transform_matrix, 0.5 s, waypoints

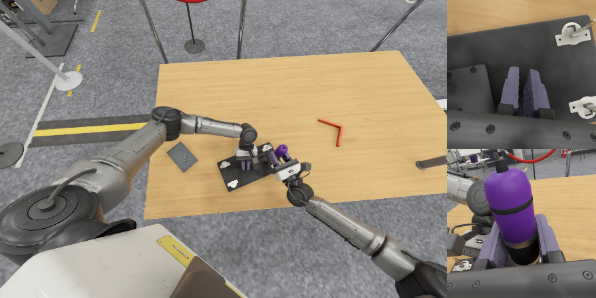R 499 -33 935, 56 83 1, 83 -56 1, 36. L 425 49 794, -52 -38 -77, -59 81 0, 11. Base. Head 34 68. Camera 207 32 1504, 30 20 -93, 56 -83 0
right matrix: -0.017 0.828 0.560 0.499 -0.007 -0.560 0.828 -0.033 1.000 0.010 0.015 0.935; gripper: 0.036
left matrix: -0.619 -0.592 -0.515 0.425 -0.452 0.806 -0.383 0.049 0.642 -0.004 -0.767 0.794; gripper: 0.011
base: 0.000 0.000 0.000
head: 0.592 1.195

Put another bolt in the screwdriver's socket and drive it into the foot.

right matrix: -0.005 0.829 0.559 0.498 0.001 -0.559 0.829 -0.034 1.000 0.004 0.002 0.948; gripper: 0.000
left matrix: -0.620 -0.593 -0.514 0.424 -0.453 0.806 -0.381 0.049 0.640 -0.004 -0.768 0.790
